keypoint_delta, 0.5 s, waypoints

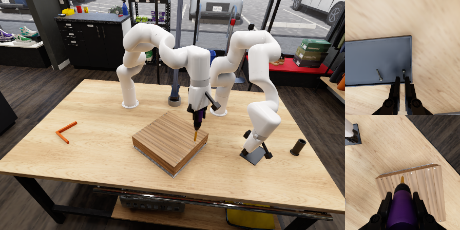R 133 509 639, 9 99 -11, -80 0 -60, 36. L 425 765 652, -11 98 14, -80 0 -61, 8. Camera 807, 2 63 78, 100 -3 0

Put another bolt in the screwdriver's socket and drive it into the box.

R501508499472501478529500521 L500500500496500497504500503
